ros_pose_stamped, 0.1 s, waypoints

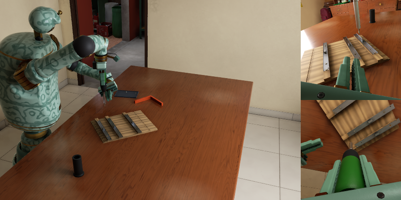R 406 -33 254, 1 1 -100, 0 -100 -1, 34. L 428 83 93, 9 -97 -21, -92 0 -39, 6. Base. Camera 504 -1623 937, 9 89 -45, 100 -10 1
right_pose: {position: {x: 0.4059, y: -0.0334, z: 0.2536}, orientation: {x: -1.000, y: -0.002, z: -0.006, w: 0.003}}
right_gripper: {position: 0.0336}
left_pose: {position: {x: 0.4277, y: 0.0829, z: 0.0930}, orientation: {x: 0.455, y: -0.630, z: 0.541, w: 0.322}}
left_gripper: {position: 0.0056}
base: {forward: 0.0000, left: 0.0000, turn_left: 0.000}

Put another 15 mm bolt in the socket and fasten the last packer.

right_pose: {position: {x: 0.4136, y: -0.1260, z: 0.2344}, orientation: {x: -1.000, y: -0.002, z: -0.008, w: -0.005}}
right_gripper: {position: 0.0000}
left_pose: {position: {x: 0.4615, y: 0.1257, z: 0.0868}, orientation: {x: 0.311, y: -0.795, z: 0.500, w: 0.148}}
left_gripper: {position: 0.0078}
base: {forward: 0.0000, left: 0.0001, turn_left: 0.000}
